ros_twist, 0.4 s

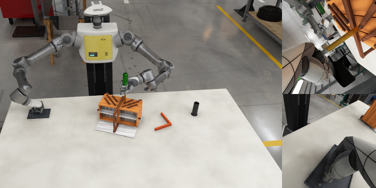R 493 -457 5, -19 -12 -98, -19 98 -8, 0, tips 19 45 122, 20 57 123, 7 47 75, -11 45 66. L 699 133 278, 89 -44 -10, 45 89 9, 0, tips 23 -65 115, 22 -42 71, 6 -40 72, -10 -39 65. Base. Camera 2077 -5 1333, -78 15 -60, 15 99 5

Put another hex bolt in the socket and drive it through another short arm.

right_twist: {linear: {x: 0.000, y: 0.000, z: 0.000}, angular: {x: 0.00, y: 0.00, z: 0.00}}
right_gripper: {position: 0.000}
right_thumb: {thumb_x: 0.000, thumb_y: 0.000, thumb_z: 0.000}
right_index: {index_x: 0.000, index_y: 0.000, index_z: 0.000}
right_middle: {middle_x: 0.000, middle_y: 0.000, middle_z: 0.000}
right_ring: {ring_x: 0.000, ring_y: 0.000, ring_z: 0.000}
left_twist: {linear: {x: -0.005, y: -0.003, z: 0.000}, angular: {x: 0.00, y: 0.00, z: 0.00}}
left_gripper: {position: 0.000}
left_thumb: {thumb_x: 0.000, thumb_y: 0.000, thumb_z: 0.000}
left_index: {index_x: 0.000, index_y: 0.000, index_z: 0.000}
left_middle: {middle_x: -0.004, middle_y: 0.000, middle_z: 0.000}
left_ring: {ring_x: 0.000, ring_y: 0.000, ring_z: 0.000}
cmd_vel: {linear: {x: 0.000, y: 0.000}, angular: {z: 0.000}}
